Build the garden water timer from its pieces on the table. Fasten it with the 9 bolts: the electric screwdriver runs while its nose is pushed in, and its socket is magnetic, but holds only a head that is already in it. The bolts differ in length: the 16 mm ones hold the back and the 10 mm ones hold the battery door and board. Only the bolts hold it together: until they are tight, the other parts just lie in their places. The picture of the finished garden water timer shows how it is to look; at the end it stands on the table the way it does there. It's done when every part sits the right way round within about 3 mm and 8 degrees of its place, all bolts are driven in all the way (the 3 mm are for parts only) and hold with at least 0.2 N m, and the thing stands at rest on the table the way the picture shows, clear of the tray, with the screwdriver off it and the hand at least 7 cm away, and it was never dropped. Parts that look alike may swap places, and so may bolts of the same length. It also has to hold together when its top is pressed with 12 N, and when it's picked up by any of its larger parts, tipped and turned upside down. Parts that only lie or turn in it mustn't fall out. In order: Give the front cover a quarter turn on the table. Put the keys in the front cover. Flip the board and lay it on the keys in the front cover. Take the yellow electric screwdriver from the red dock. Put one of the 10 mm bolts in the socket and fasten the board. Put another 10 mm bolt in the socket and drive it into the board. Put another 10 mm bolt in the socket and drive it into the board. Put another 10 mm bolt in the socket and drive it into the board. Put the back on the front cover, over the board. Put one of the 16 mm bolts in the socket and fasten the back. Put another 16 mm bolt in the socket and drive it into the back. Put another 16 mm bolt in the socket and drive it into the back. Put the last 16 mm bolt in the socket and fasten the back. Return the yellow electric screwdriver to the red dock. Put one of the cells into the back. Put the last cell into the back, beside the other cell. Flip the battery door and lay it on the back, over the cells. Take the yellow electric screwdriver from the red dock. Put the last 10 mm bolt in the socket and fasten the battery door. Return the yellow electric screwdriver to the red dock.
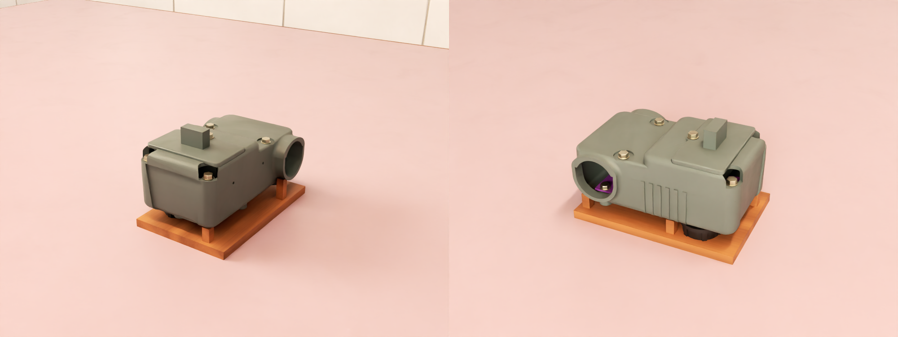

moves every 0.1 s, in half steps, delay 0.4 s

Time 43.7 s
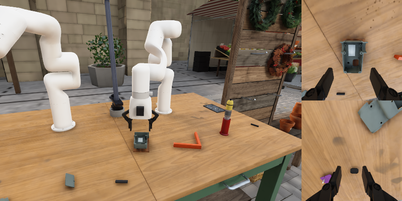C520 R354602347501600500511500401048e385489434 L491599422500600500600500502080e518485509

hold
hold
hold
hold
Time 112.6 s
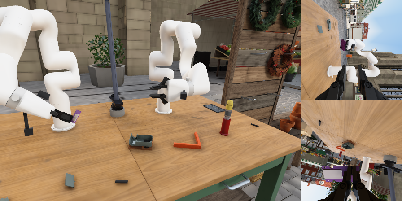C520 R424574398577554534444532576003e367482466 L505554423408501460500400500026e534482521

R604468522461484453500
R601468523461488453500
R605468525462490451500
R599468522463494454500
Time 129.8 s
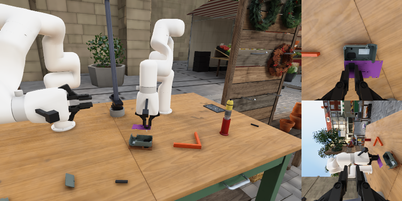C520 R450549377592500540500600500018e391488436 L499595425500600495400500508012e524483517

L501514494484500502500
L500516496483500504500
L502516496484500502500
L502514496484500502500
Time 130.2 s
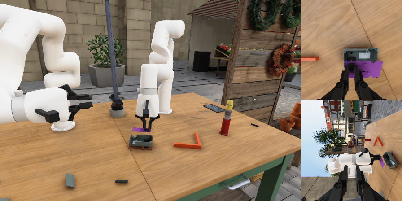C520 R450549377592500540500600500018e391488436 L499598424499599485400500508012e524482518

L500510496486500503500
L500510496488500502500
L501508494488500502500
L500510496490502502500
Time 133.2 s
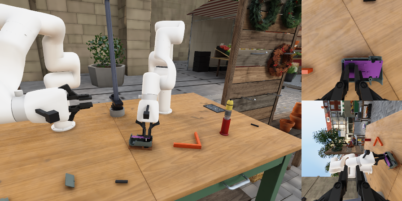C520 R450549377592500540500600500018e391488436 L499606421496592462400499509012e524483513

L500508504
L499506506
L499508506504500500500
L501504503506498501500
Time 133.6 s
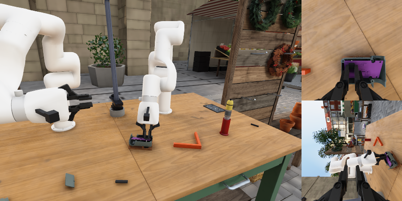C520 R450549377592500540500600500018e391488436 L499609422496592462400499509012e523484511

L499504502507500499500
L502502501507500499500
L503502497512500498500
L502502496516500498500
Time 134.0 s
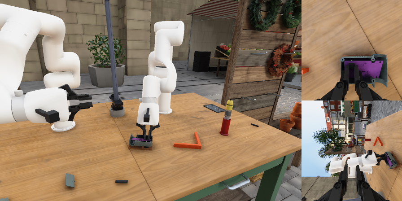C520 R450549377592500540500600500018e391488436 L499610423496593463400499509012e522484510

L500502496516500498500
L499502497516500498500
L499502497518500499500
L499500497519500497500
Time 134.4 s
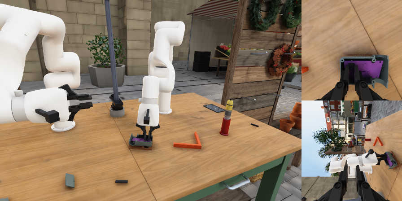C520 R450549377592500540500600500018e391488436 L500611423496596472400499509012e523485509

L499500497519500497500
L499500502493500501500
hold
L501500503
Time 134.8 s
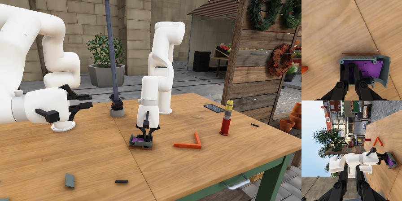C520 R450549377592500540500600500018e391488436 L500611422497598483400499509012e523485508

R500500500
hold
L500500500
hold
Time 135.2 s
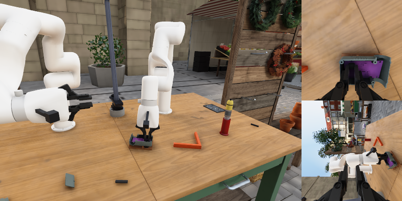C520 R450549377592500540500600500018e391488436 L499611422497598481400499509012e523485508

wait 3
L499498502496500500500
hold
L500500500504500500500
L502500496514500497500
L502500496519500497500
L499502497518500499500
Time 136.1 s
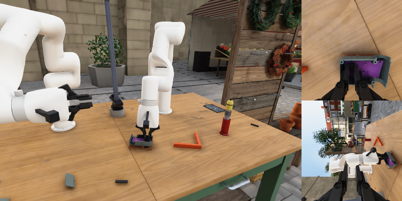C520 R450549377592500540500600500018e391488436 L500611422497598481400499509012e523485508

L500504500515500500500
L499502497513500499500
L499502497513500499500
L500502496512500498500
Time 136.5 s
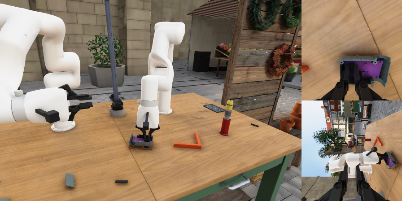C520 R450549377592500540500600500018e391488437 L500611422498599489400499509012e523486505

L501506498
L501510498
L501510498
L500510500
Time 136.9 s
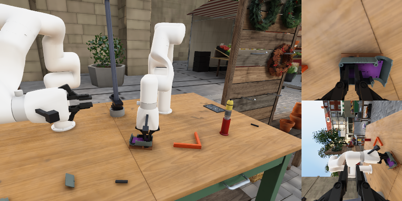C520 R450549377592500540500600500018e391488437 L499612422499600498400499509012e523487503

L500500500
hold
hold
hold
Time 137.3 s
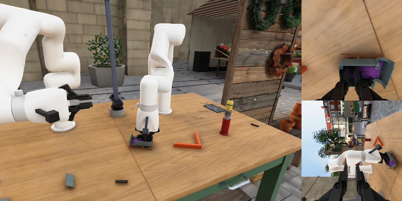C520 R450549377592500540500600500018e391488437 L500613421499600501400499509012e523488500

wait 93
L500500500500500500514
L502500501500500500505
hold
hold
hold
hold
hold
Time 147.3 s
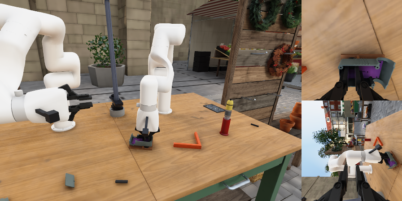C520 R450549377592500540500600500018e391488436 L500613421499600501400499509018e523488501

hold
L498494499
L498478499
L502460501500498500500
L508444508502494496500
L524440521505484489504
L544444540508470477500
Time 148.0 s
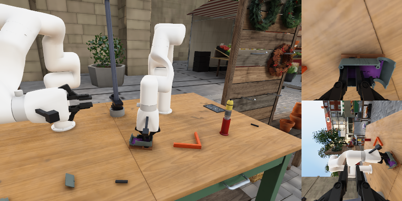C520 R450549377592500540500600500018e391488436 L500613421499600501400499509017e523488501

L565450558511456468508
L573448564511448459500
L579448560507444453505
L586456558504444450500
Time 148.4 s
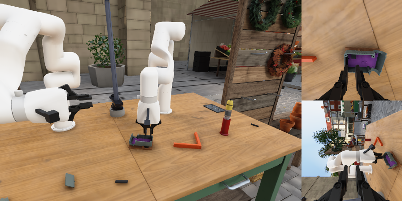C520 R450549377592500540500600500018e391488436 L502602423502600502400502503017e524485508

L595460553501442446504
L601466549496442442500
L604474542490444437504
L605484534485448433500
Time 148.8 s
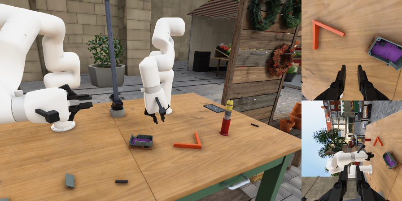C520 R450549377592500540500600500018e391488436 L516591436526596513409529469029e525482519

L611492530482450429504
L615496525476454429500
L615500521472462427503
L612506513471468429500
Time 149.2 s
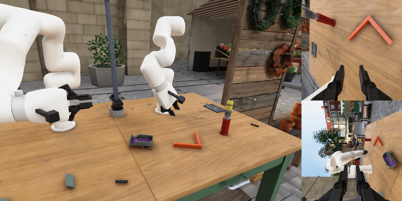C520 R450549377592500540500600500018e391488436 L536584446553580526447556436038e526482520

L613518505470472428503
L605526492469480430500
L601536486468486432503
L593534481469492439500
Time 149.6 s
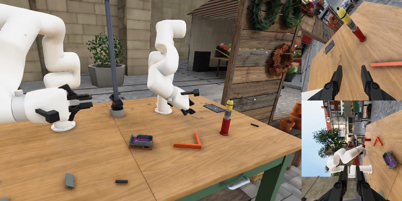C520 R450549377592500540500600500018e391488437 L560583452576552538502556417046e525484511

L580530482474496448500
L556524485483500463500
L534516493490502478500
L515508495
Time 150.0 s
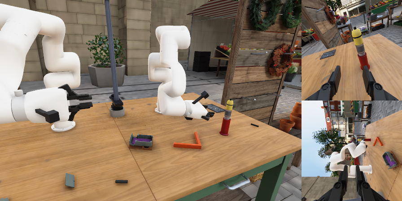C520 R450549377592500540500600500018e391488437 L583588451588520544539525411054e525493491

L504504500499502497504
hold
L500502500
L501500498500500500496
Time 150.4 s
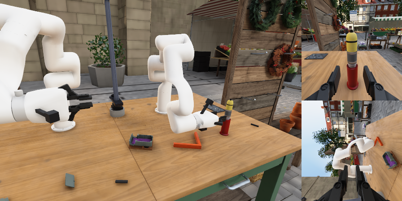C520 R450549377592500540500600500018e391488437 L595593448590501545545501410053e525504478

L500500500
hold
hold
hold
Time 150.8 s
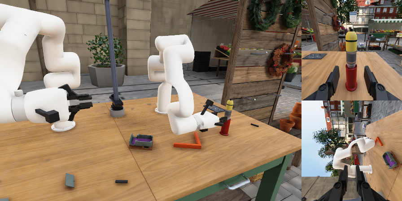C520 R450549377592500540500600500018e391488436 L596593448590500544544500410057e524505478

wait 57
L504500502500500500503
L514500508
L529498514501500498496
L540496519
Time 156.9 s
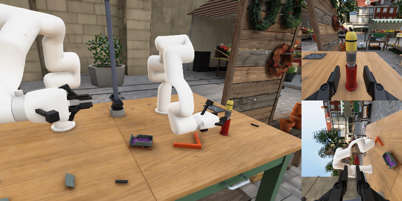C520 R450549377592500540500600500018e391488436 L596593448590500544544500410053e524505478

L543498521
L542496520
L535498519
L525500513
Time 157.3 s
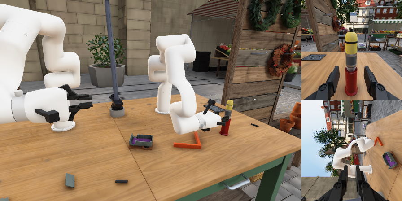C520 R450549377592500540500600500018e391488436 L601593451590499544544500410054e526504478

L518500510
L509500504
hold
hold
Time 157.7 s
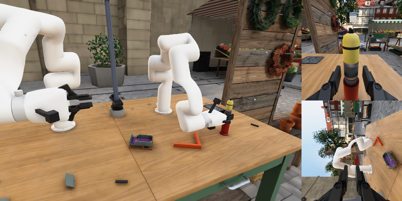C520 R450549377592500540500600500018e391488436 L608592454590499544544500410050e528503479

L498500499500500500460
L498500499500500500460
L500500500500500500460
hold
L500500500500500500460
L500500500500500500467
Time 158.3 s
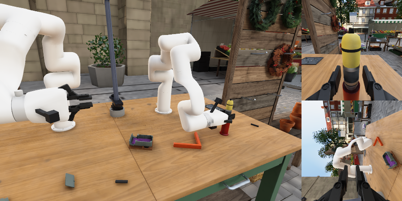C520 R450549377592500540500600500018e391488436 L610592455590499544544500410050e529503479

hold
hold
hold
hold
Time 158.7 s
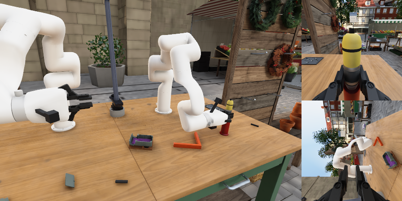C520 R450549377592500540500600500018e391488436 L609592455590499544544500410031e529503479

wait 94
R502494501501500503500 L501494498
R507484505505500509500 L502478496
R517466511510500517503 L502452496
R526448522514502528500 L500428500
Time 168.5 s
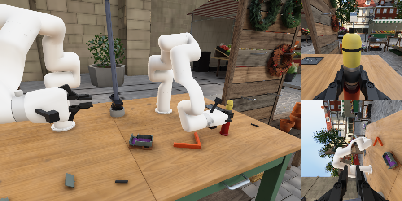C520 R450549377592500540500600500018e391488436 L609592455590499544544500410031e529503479

R535432530518504540506 L500414500
R541426531523508549500 L498410499
R549422534526510552503 L494414498503498508500
R548420536525516554500 L482424486509500525500
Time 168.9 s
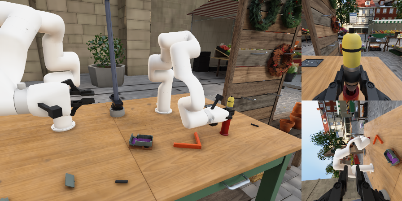C520 R453545379591506541491599506021e389486441 L610586455590499544544500410031e529500482

R548428540525520558504 L472442473517504546500
R555430549527526564500 L460460461524510567500
R562446554528532568504 L454478459528514577500
R564456555526538567500 L452484456527522579500
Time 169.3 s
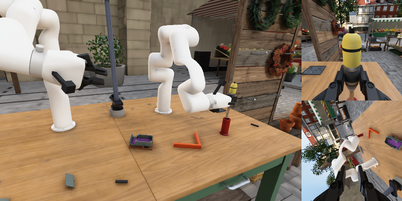C520 R462529386587531539458588524028e376481457 L609567454590503544544503410031e529491495

R565470556524544567503 L452484456525530580500
R561488550518548566500 L450484453521536578500
R561508545514552565504 L449486452517540577500
R563522546511556561500 L445484455511546576500
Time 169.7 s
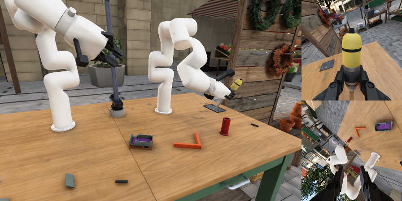C520 R474516396572562532432553550037e371481466 L600560446583538541526538411031e530484511

R564540549505558559504 L444486459506552574500
R562550548500560556500 L440488457501556570500
R558558547495558552500 L432492456498560566500
R551562539492552544503 L428492459494562565500
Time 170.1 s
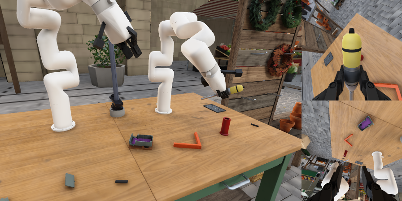C520 R487514407545587519440514578045e378481464 L589557437560575529474552419031e531482519

R542554533492542534504 L421494460488564564500
R529540523492528523500 L419500466486564564500
R515524511495516513500 L418508474483564560500
L421516482482564558500
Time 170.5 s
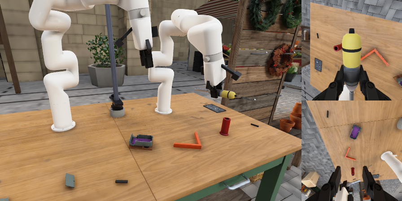C520 R499524416514599506475498597051e394483457 L575555428525596512423527442031e532481523

L425520488478564558500
L431522494473564558500
R500500500 L437520499467560558500
L441518501461556557500
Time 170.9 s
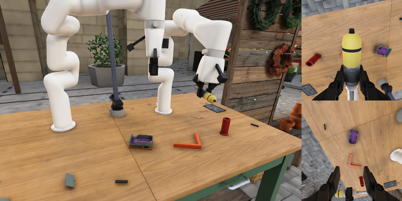C520 R505532421500600500494500600054e405487454 L558555421483599499403483485031e533482522

L447514502454550557500
L449514502450548557500
L453514504445544557500
L455510505442538556500
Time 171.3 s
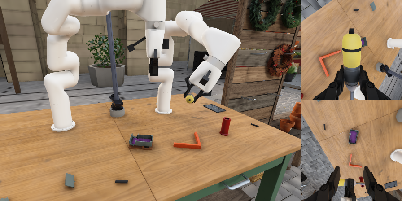C520 R505532421500600500494500600054e406487454 L543559420444583496422449536031e534483517

L454510506437530556500
L454508506435522555500e518528442
L449508507436518553500
L439504507441512547500
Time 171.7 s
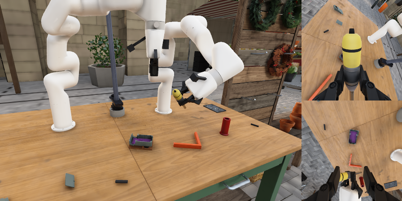C520 R505532421500600500494500600054e406487454 L533561421415552494464450579031e537485509

L429498503457504534500
L425494498476500520500
L430494496
L448492495497500501500
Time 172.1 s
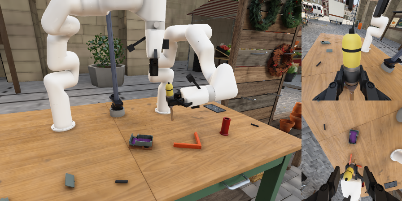C520 R505532421500600500494500600054e406487454 L522563422401514494492485598031e540490499

L471496496
L487498501500500500500
hold
hold
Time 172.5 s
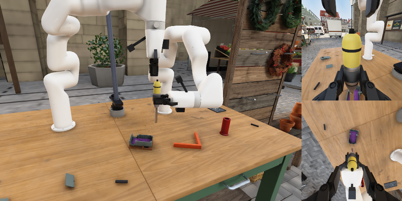C520 R505532421500600500494500600054e406487454 L506562421400500494494500600031e538491497

hold
hold
hold
hold
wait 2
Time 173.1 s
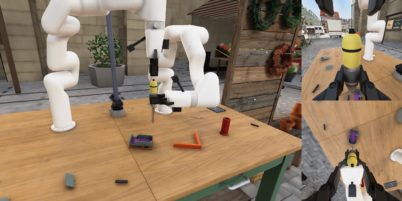C520 R505532421500600500494500600054e406487454 L504561421400500494494500600031e538490497

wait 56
R500502500500500500503
R500512500501500498503
R500526500501500498496
R500540500
R502548501499500497500
R503552499
R503552499
R502552501
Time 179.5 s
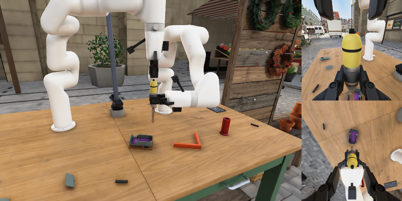C520 R505534421501600500494500600057e405487455 L504561421400500494494500600031e538490497

R501544503
R501528503
R500518500
R500508500
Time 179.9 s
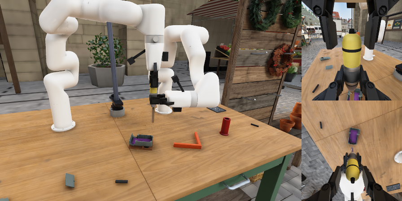C520 R505545421502600500494500600050e403486455 L504561421400500494494500600031e538490497

R500504500
hold
R500498500500500500460
R500500500500500500460
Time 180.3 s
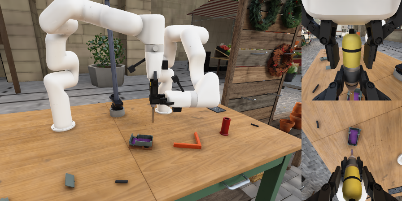C520 R505552421502600500494500600050e403486455 L504561421400500494494500600031e538490497

R500500500500500500460
R500500500500500500460
R500500500500500500464
hold
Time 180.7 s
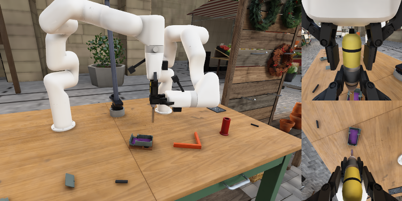C520 R505553421502600500494500600048e403486455 L504561421400500494494500600031e538490497

hold
hold
hold
hold
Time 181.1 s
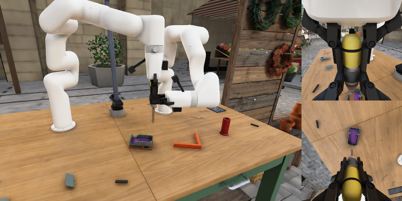C520 R505553421502600500494500600031e403486455 L505561421400500493493500600031e538490497

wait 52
L500500500500500500523
hold
hold
hold
hold
hold
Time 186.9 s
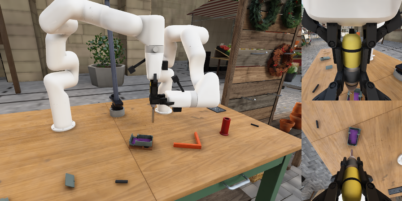C520 R505553421502600500494500600031e403486455 L504561421400500493493500600031e538490497

hold
hold
hold
hold
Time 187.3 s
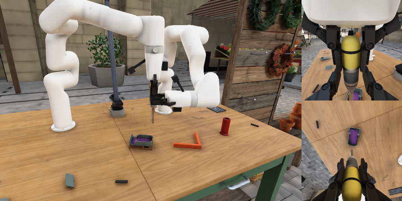C520 R505553421502600500494500600031e403486455 L504561421400500494494500600055e538490497

L502500501
L515500500
L534500501
L561504504
L574508510501502498503
L580514527504500486503
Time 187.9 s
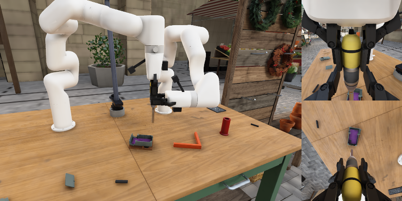C520 R505553421502600500494500600031e403486455 L505561421400500494494500600054e538490497

L576518547508500475494
L573522564515498465500
R500498500500498500500 L568528575520498458494
R502498501500488500500 L569526577522496457500
